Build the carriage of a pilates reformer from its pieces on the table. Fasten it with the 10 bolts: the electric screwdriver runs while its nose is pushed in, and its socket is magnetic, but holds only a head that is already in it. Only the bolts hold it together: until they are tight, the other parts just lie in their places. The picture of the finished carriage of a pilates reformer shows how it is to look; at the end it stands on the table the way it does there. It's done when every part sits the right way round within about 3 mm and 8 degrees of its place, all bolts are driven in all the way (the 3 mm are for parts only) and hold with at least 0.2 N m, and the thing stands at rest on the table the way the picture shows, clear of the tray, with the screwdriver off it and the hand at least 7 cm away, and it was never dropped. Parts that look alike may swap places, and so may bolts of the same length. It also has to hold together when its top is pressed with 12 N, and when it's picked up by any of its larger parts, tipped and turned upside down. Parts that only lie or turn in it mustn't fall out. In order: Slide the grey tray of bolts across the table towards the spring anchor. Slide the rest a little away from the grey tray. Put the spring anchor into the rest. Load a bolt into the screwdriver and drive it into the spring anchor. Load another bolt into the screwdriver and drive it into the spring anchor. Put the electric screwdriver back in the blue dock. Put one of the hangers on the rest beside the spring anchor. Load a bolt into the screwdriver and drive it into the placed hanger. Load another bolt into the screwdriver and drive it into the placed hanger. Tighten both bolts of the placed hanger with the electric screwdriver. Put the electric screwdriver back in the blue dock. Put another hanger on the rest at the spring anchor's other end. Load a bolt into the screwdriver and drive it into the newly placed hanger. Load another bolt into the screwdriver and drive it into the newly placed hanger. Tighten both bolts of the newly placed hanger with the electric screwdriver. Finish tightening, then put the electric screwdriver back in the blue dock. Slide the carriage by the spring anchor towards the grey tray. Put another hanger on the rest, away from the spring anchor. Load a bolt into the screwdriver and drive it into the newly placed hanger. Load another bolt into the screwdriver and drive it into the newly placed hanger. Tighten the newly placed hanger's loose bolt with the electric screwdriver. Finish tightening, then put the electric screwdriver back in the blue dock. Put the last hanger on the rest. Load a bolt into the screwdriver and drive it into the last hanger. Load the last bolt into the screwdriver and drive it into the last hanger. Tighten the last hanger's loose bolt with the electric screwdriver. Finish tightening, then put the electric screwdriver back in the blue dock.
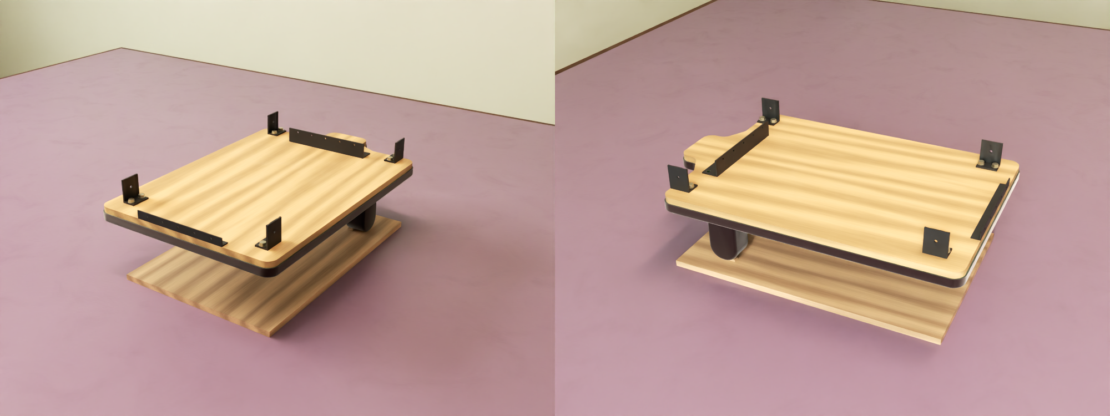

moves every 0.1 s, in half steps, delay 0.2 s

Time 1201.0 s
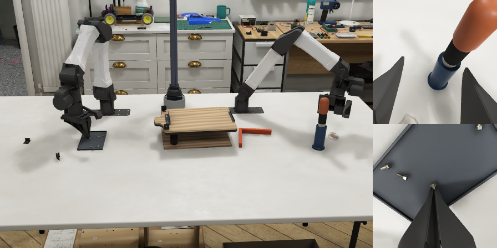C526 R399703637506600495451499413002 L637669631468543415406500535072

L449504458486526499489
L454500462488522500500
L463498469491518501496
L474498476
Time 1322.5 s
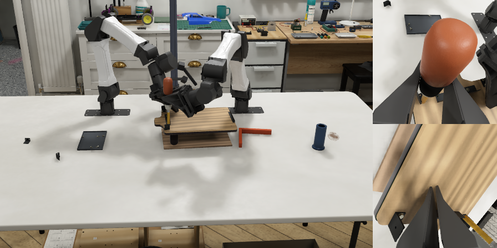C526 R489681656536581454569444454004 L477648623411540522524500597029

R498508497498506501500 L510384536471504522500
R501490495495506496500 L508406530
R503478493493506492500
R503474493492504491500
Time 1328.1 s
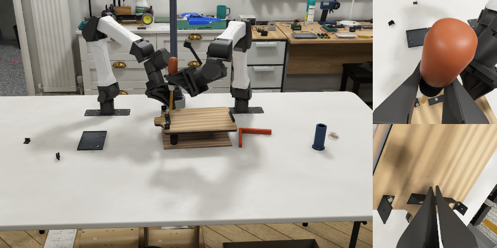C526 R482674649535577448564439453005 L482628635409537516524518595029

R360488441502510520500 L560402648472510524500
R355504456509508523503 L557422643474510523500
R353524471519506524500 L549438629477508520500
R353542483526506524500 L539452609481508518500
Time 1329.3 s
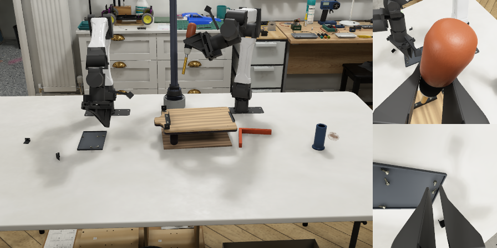C526 R416690631498595469555475420013 L496610668406532510524545586029

R481540535530492487500
R497526523522492489500 L507474524
hold
hold
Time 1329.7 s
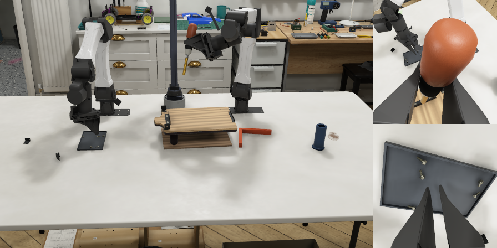C526 R407698637500599487553489416013 L496611669406532510524544587029

R503498501
hold
hold
hold
hold
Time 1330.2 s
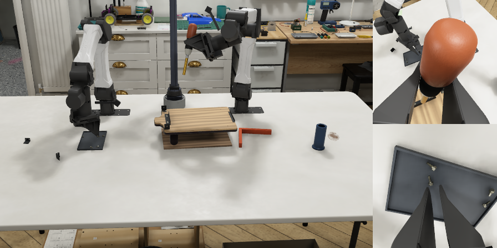C526 R407700639502600492554492416013 L496611669406532510524544587029

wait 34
R504500500
R505502504504500495500
R507502508
R510502508506500494500
R511502510
R512502512507500491500
R512504512
R512510512509500492500
R511512514
R509516515512500493500
R509514515512500493500
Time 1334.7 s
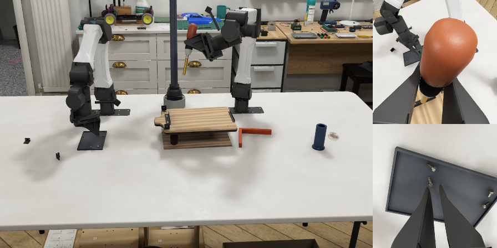C526 R408700639503600493554492416013 L496611669406532510524544587029

R508514514
R508514514510500494500
R508514514510500494500
R508516514510500494500
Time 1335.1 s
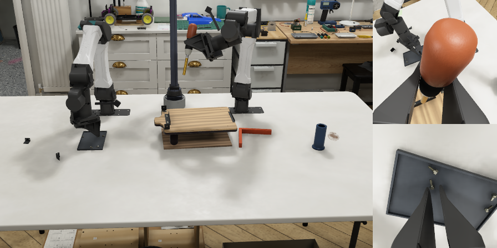C526 R408702640504600495554494416013 L496611669406532510524544587029

R508516514512500493500
R510516513512500493500
R510514513
R509512511510500494500
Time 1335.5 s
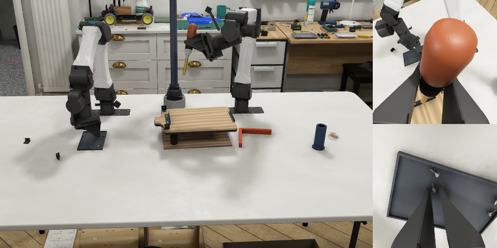C526 R408703640504600498554496416013 L496611669406532510524544587029

hold
R507512512
hold
R504506507505500497500
R500496500500500500497
R498492497496500500500
R496492498497500502497
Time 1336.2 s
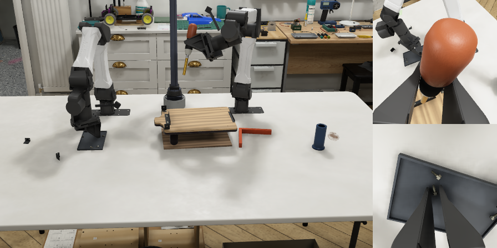C526 R408704640505600499554496416011 L496611669406532510524544587029

hold
R497494499497500502497
hold
hold
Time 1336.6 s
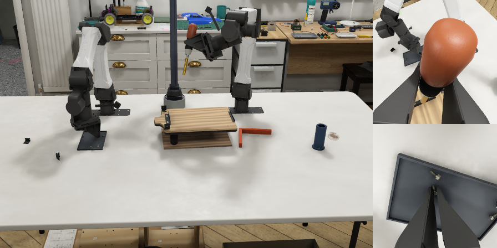C526 R408704640504600498554496416006 L496611669406532510524544587029

R497494499498500501506
hold
hold
hold
hold
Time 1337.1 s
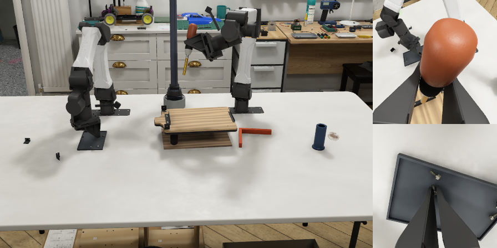C526 R408703640504600498554496416006 L496611669406532510524544587029

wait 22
R498492497497500502500
R491482485490504503500
R483472471483510507500
R479464461480520510500
R475462454479534508500
R472476454485546506500
R472494456493554504500
R475508466500550504500
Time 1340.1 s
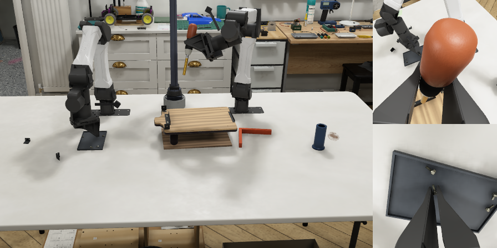C526 R407701638503600494547493412006 L496611669406532510524544587029

R479516473504540502500
R486518480507528500500
R491516489506518499500
R493508488
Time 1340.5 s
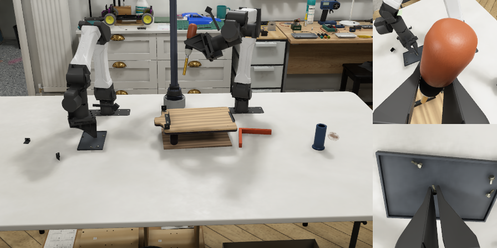C526 R406702636502600495531494405006 L496611669406532510524544587029

R493502488500508500500
hold
hold
hold
hold
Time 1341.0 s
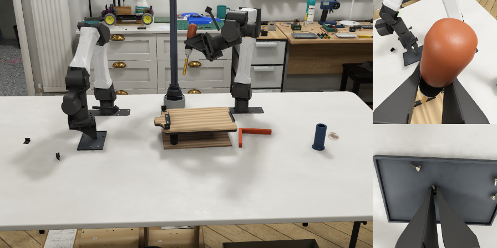C526 R406703636503600497528496404006 L496611669406532510524544587029

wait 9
R494498490
R498492492497502502500
R499488494496500500514
R499488494496500500507
hold
hold
R501488495494498501500
R504488495492496502500
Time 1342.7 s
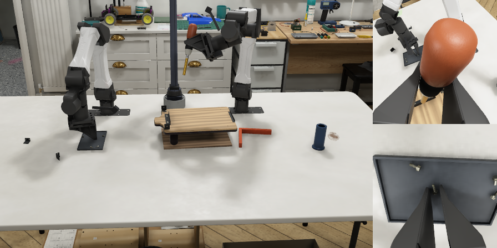C526 R406703636503600497528496404013 L496611669406532510524544587029

R504486495490490503500
R505480497486482504500
R505478501484468505500
R508482509485450506500
R508488518488434507500
R508496525491420508500
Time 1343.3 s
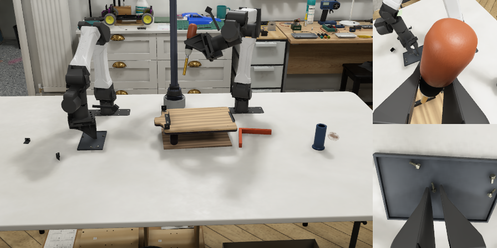C526 R406702636503600494532494405013 L496611669406532510524544587029

R505498527492410510500
R500500528492404510500
R498500524492400510500
R495500524492398510500
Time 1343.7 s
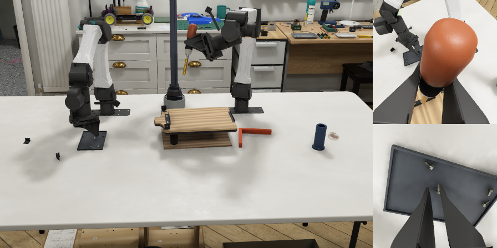C526 R408701639503600492558492419013 L496611669406532510524544587029

R493500520492396510500
R491500517492396510500
R489498513492396510503
R487498510492396510500
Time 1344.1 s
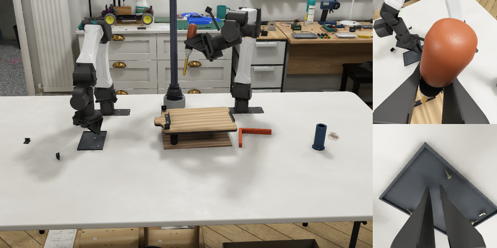C526 R408701642503600492586493450013 L496611669406532510524544587029

R485498506492396510496
R486498504492396510500
R487498501492396510500
R486498497491396508500
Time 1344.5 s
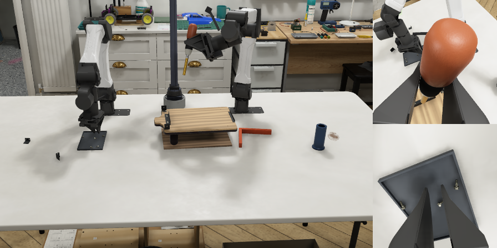C526 R407701644504600492600496498012 L496611669406532510524544587029

R489498493491398508500
R490496487489398509500
R494496482489396509500
R497496479489396509500
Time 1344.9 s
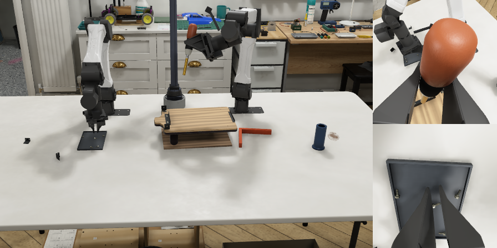C526 R406701645504600493594499535012 L496611669406532510524544587029

R497496476491396508500
R499496475491398508500
R504496475491398508500
R510496473491396508500
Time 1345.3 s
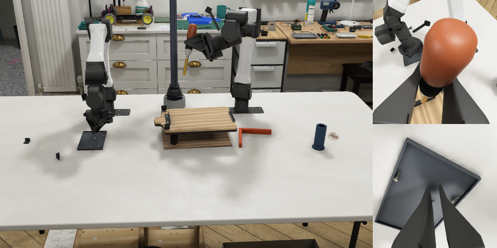C526 R405701643504600492570503572012 L496611669406532510524544587029

R514496473491396508500
R518496471491396508500
R518496471491400508500
R520496472490406506500
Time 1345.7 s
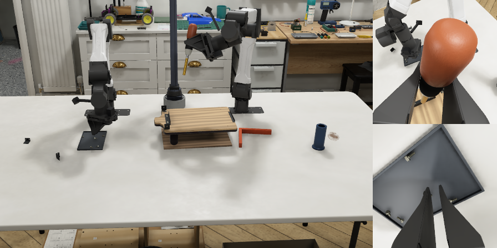C526 R406701640505600493532505594012 L496611669406532510524544587029

R520494474490416506500
R519494477490432503500
R515494482490448503500
hold
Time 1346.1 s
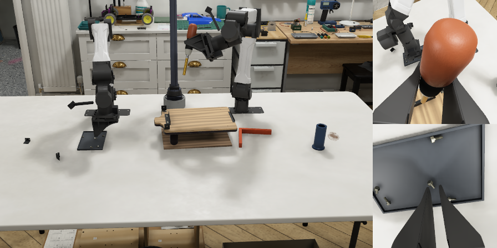C526 R409701637505600493488507599012 L496611669406532510524544587029

hold
hold
hold
hold
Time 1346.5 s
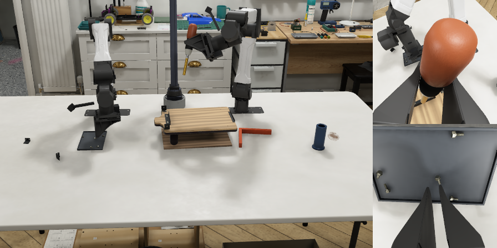C526 R410701636505600493474508596012 L496611669406532510524544587029

hold
hold
hold
hold
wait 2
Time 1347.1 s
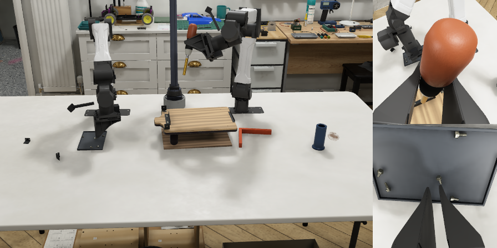C526 R410701636505600493472509596012 L496611669406532510524544587029

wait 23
R503496498496494500500
R501502502500498500500
R499506505505500501500
R498506508
R499506510507500500500
R498506513
R498506513508500502500
R499510514510500501500
R499512514511500503500
R498516515513500502500
R499516514
R500514512510500501500
hold
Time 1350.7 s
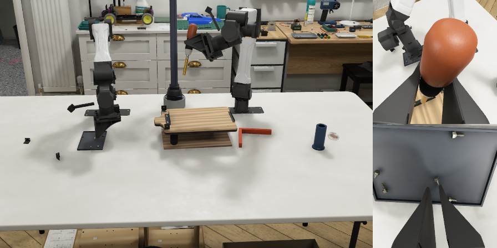C526 R410702637505600495472506596012 L496611669406532510524544587029

R499512510510500501500
R500514512510500501500
R498516513510500501500
R498516513510500501500
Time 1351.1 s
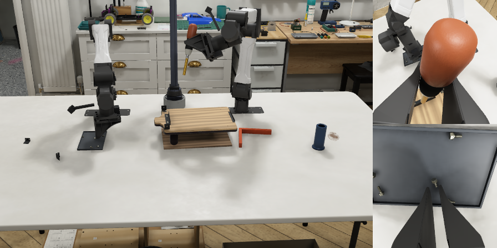C526 R410703637505600497472504596012 L496611669406532510524544587029

hold
R499510510
R500498500500500500500
R503488493495500499497
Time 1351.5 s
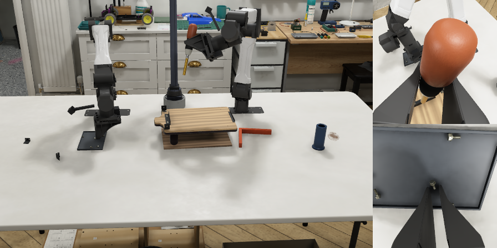C526 R409704638504600499472502596012 L496611669406532510524544587029

R502488492
R503488493495500499500
R500488493493500500500
R498488489492500502500
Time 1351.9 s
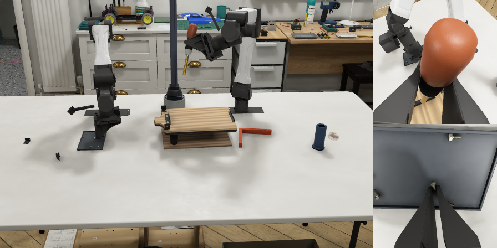C526 R410704637504600498472503596008 L496611669406532510524544587029

R495486487490500503500
R491486485490500506503
R488486484490500506503
R488486484491500508497
R488484484
R490484483490500506500
R489492486492500507500
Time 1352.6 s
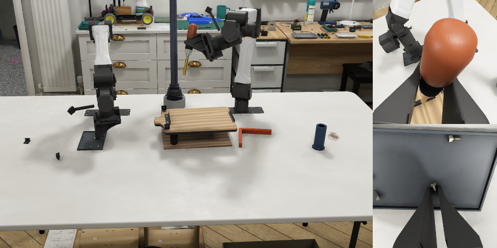C526 R409704637503600498472503596005 L496611669406532510524544587029

R489504490498500508500
R491512493502500508500
R491514496
R491514496
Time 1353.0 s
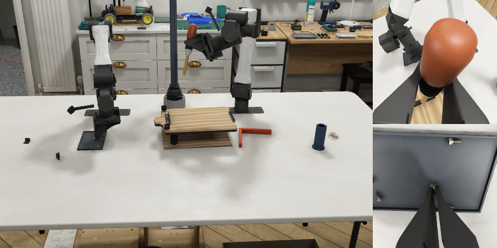C526 R408704637502600498472503596005 L496611669406532510524544587029

R492512495503500505497
hold
hold
hold
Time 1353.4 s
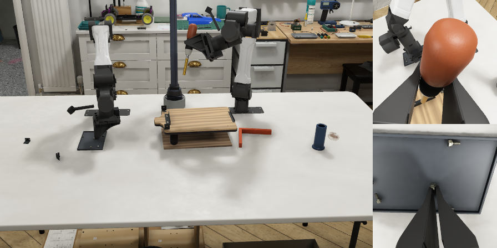C526 R408704637501600498472502596002 L496611669406532510524544587029

hold
R493512500503500505506
hold
hold
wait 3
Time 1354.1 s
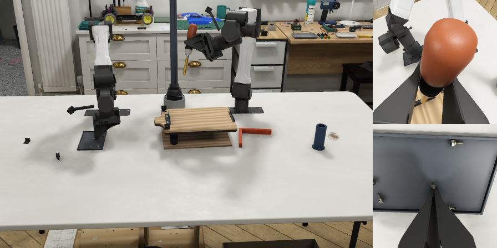C526 R408704637501600498472502596002 L497611669406532510524544587029

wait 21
R495510499
R504492495497500499500
R514472489490502494500
R523456484484510489500
R533444481480518482500
R548438483479534473500
R563442488486548464500
R578460502501562458500
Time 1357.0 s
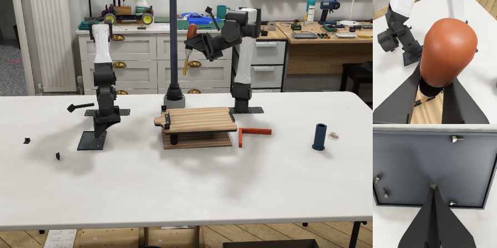C526 R410700635505600491477509597002 L497611669406532510524544587029

R593476515514572452500
R603480525523580449500
R611478530529582448500
R615476534537584448500
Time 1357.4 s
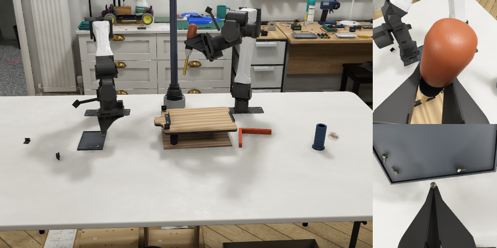C526 R420695635519597487506512599002 L497611669406532510524544587029

R618470535543584447500
R619464536548582448500
R619456536554580450500
R620450538559578451500
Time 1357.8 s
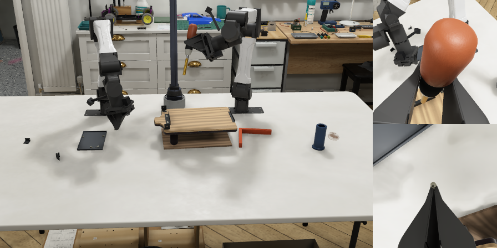C526 R434692638536593490540494591002 L497611669406532510524544587029

R618444539566574454500
R618440542571572455500
R616434543576568460500
R613430542580566462500
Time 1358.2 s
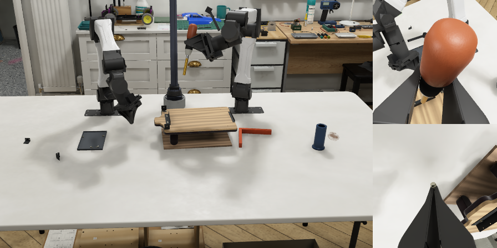C526 R448686642553585495563465570002 L497611669406532510524544587029

R610426540585562466500
R606422537588560469500
R601422533591556474500
R597420531595552476500
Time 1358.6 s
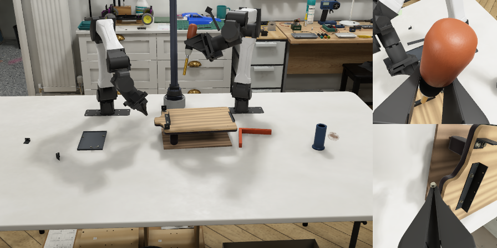C526 R460679646564577503569440540002 L497611669406532510524544587029

R591420525597550480500
R587422521599546483500
R582422517601542486500
R577422512603540490500
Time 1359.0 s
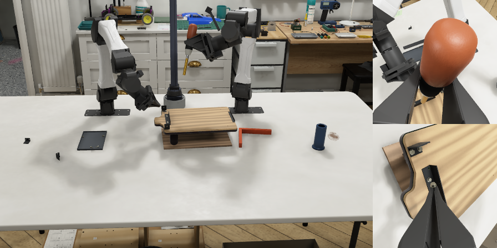C526 R473670649574566515567426499002 L497611669406532510524544587029

R575422509604536492500
R570424505605532496500
R566428501607528500500
R559434498600524501500
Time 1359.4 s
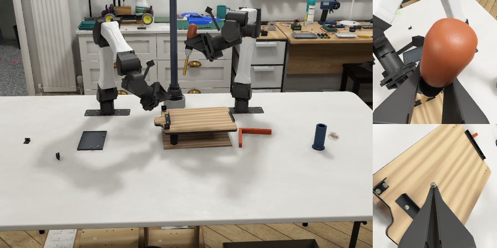C526 R482661650580554526560432457002 L497611669406532510524544587029

R551444495593520503500
R541454494579516504500
R534462494563510504500
R524472493546508503500
